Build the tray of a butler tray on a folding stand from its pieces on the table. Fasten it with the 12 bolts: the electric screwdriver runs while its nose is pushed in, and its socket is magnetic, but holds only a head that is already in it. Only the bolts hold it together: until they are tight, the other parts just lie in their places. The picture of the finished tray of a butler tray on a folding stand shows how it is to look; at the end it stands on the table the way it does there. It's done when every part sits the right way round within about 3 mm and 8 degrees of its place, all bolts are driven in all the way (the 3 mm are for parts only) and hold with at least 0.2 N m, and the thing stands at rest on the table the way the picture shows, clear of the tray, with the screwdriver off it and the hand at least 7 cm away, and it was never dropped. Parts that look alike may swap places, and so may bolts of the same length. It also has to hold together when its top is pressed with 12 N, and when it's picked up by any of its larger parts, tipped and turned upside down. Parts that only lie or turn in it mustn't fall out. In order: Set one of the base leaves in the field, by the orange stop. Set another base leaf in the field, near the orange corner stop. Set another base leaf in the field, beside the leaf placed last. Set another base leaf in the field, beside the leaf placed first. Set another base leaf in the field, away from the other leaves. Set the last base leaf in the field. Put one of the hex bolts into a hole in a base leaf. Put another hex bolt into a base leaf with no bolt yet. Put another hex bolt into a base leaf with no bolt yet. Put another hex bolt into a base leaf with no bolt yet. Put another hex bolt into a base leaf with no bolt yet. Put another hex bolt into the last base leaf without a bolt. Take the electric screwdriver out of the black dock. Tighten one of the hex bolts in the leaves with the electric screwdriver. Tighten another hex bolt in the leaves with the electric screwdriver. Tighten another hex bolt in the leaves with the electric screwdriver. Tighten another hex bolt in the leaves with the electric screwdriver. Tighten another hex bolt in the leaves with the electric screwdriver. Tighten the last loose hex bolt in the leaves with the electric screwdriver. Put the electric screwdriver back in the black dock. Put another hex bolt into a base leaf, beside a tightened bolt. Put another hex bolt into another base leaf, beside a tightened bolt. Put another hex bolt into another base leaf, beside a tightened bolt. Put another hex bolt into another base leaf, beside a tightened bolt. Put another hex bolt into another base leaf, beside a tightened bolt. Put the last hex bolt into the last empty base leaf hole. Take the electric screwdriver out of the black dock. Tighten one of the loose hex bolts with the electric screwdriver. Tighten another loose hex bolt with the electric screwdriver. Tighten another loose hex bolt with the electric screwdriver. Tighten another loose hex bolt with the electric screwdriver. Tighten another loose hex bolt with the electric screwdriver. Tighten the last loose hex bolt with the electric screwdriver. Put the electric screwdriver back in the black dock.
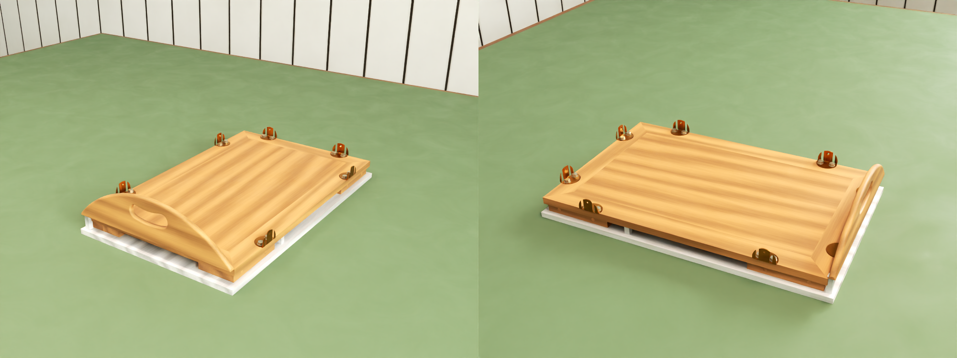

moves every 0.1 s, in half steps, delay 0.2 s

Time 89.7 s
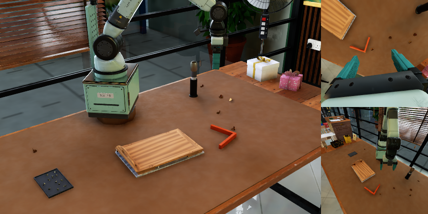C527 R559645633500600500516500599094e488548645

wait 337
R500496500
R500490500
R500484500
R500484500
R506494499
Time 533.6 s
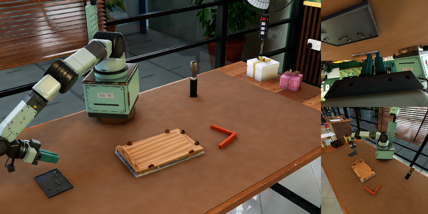C527 R396705544570557542449500586012e405630568

hold
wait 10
R500502500
R498506499
R497510498
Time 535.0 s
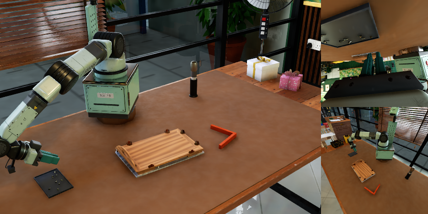C527 R396706544570557542449500586012e405630568

R497512498
R497512500
R497512500
R497510498
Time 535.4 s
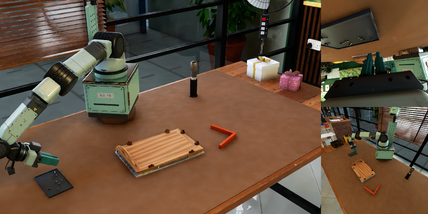C527 R395708544570557542449500586012e404632568

R498510496
R497512498
R497512498
R497512498
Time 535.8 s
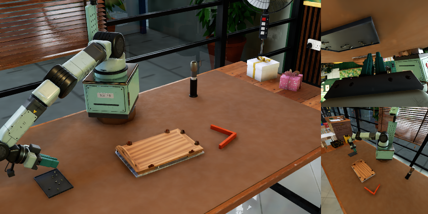C527 R395710543570557542449500586012e403635569

R497512498
R497512500
R498510499
R498510499
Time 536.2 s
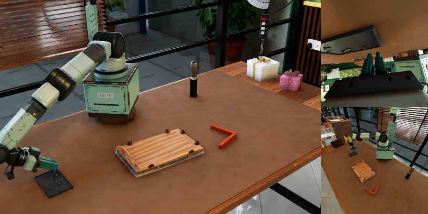C527 R394712543570557542449500586012e401638570

R498512499
R500510500
R500506500
R500504500
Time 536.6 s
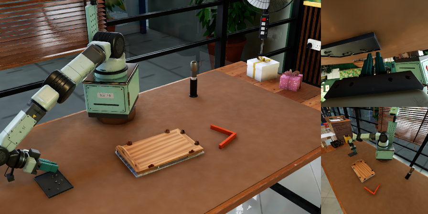C527 R394715543570557542449500586012e400642571

R500504500
R500504500
hold
hold
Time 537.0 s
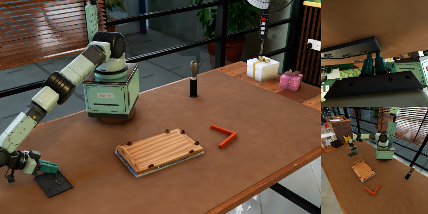C527 R394716543570557542449500586012e400642571

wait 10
R502502501
R502504501
hold
hold
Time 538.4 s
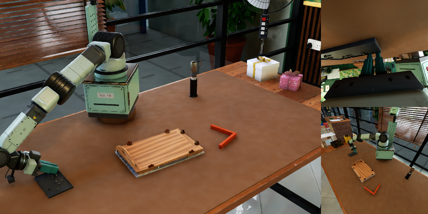C527 R394716543570557542449500586012e400643572

hold
hold
hold
hold
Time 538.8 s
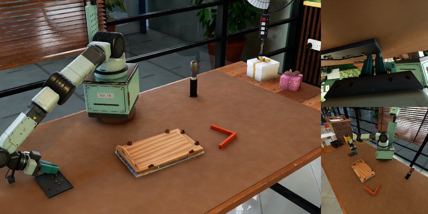C527 R394717543570557542449500586012e400643572

hold
R500500500500500500495
hold
hold
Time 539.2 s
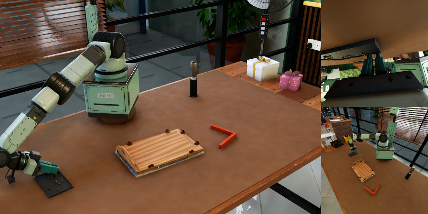C527 R394717543570557542449500586012e400643572

R500500500500500500497
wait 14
R500498500
R500494500
R502488501
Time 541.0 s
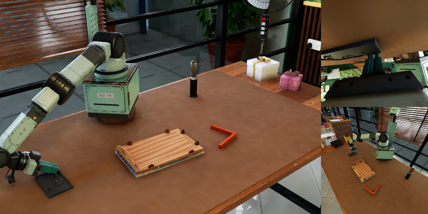C527 R394717543570557542449500586006e400643571

R502482501
R508474503
R519468508499500502500
R534458517497504508500
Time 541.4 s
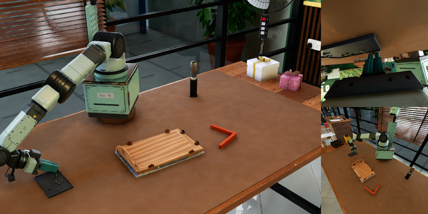C527 R394714543570557542449500586006e402638570

R549452525495508511500
R562448530491512516500
R570450530489516522500
R575452529487518528500
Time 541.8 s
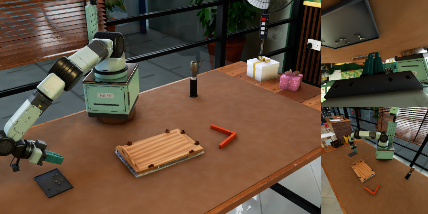C527 R401706546569561539452500588006e412623565

R573462525488520531500
R572472519488522531500
R568482514491524530500e590418532
R566488510494524530500
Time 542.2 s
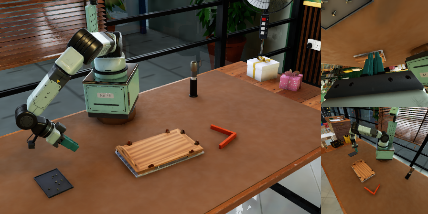C527 R416697552561576524464500593006e434597566

R567492506494524530500
R564496504495524528500
R565498505496526529500
R564500506499526529500
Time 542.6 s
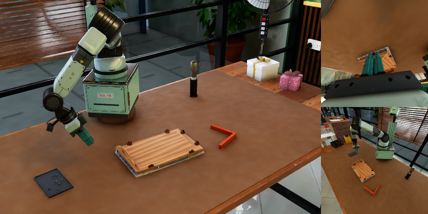C527 R430694555546588509481500598006e453582573

R564500506499526529500
R566500508500528527500
R566502508501530526500
R567502509503530524500
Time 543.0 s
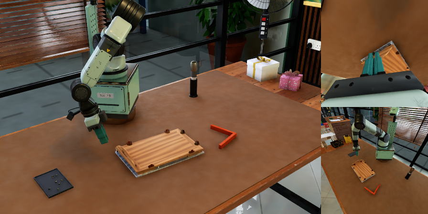C527 R443694556527596501500499600006e473575584

R568500512504530522500
R570500516505532521500
R573500518506534519500
R574500521506536516500
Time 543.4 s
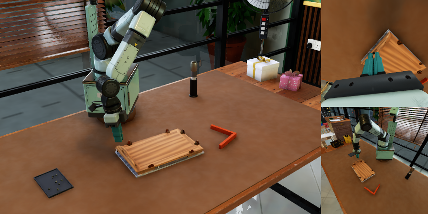C527 R457694558509600498522500598006e490574596

R577502526505538511500
R584502530504538505500
R585502536504540505500
R586502542504540505500
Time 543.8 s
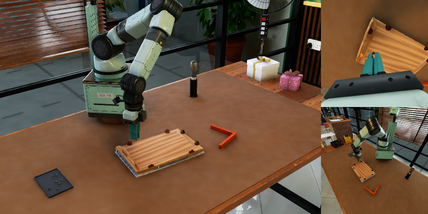C527 R473694563498600501546500589006e506578611

R589502551505540503500
R586504559503538502500
R579510571503536502500
R567520582505532503500
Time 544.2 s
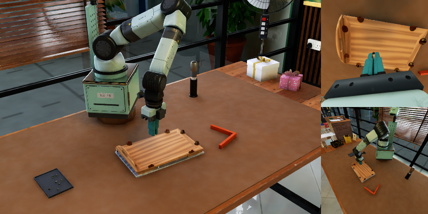C527 R491695572495600505569500573006e515582626

R542534589505526503500
R522544587503520502500
R504544577502512501500
R497540562503508500500e512518528
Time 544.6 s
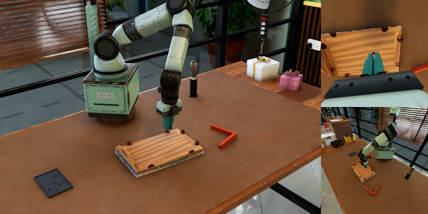C527 R505700590494599509585500553006e521585644

R495532538
R497528525
R496520512
R498514506
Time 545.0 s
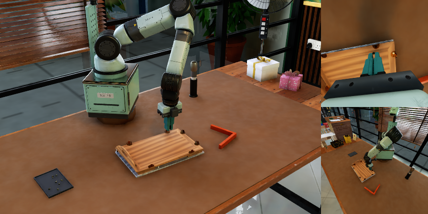C527 R505707601494599511587500549006e523588647

hold
hold
hold
hold
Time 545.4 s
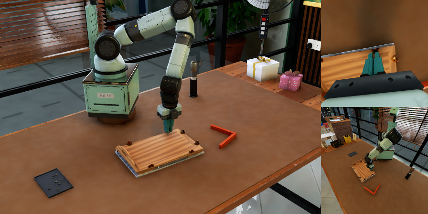C527 R504710603494599511587500549006e524590647

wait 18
R499504502
R499508502
R496510502
R499508502
R499506502500498500500
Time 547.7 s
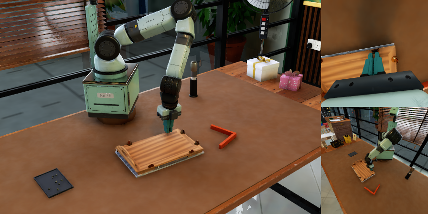C527 R504711603494599511587500549006e524591647

R500504500
hold
R498502499
hold
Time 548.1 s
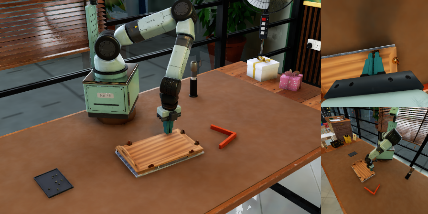C527 R504713603494599511587500550006e525592647

R500502500
hold
hold
hold
hold
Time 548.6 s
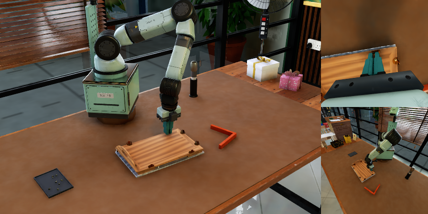C527 R504713603494599511587500550006e525592646

hold
hold
hold
hold
R499500502
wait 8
R500502500
R500504500
R500504500
R500504500
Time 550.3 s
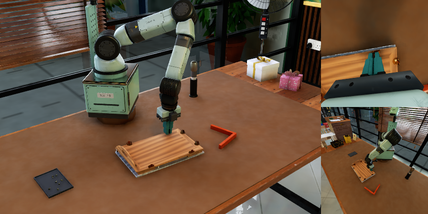C527 R504713603494599511587500550006e525592646

R500504500
R500504500
R500504500
R500504500
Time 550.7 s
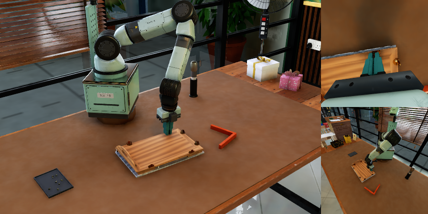C527 R504714603494599511587500550006e525593646

hold
R500504500
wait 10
R500504500500500500503
hold
hold
hold
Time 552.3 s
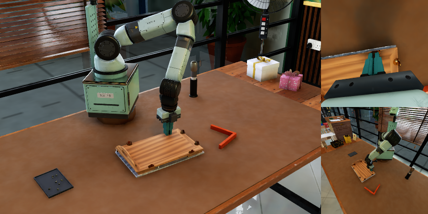C527 R504714603494599511587499550008e525593646

hold
hold
hold
hold
